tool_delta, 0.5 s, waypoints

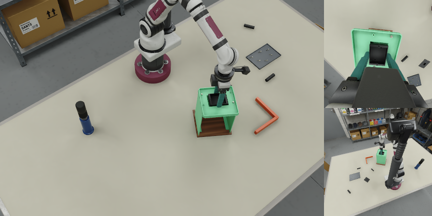R 222 1177 805, 0 100 -1, -10 1 100, 51. Camera 2135, 0 84 54, 100 0 0

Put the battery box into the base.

R500500505500500500515
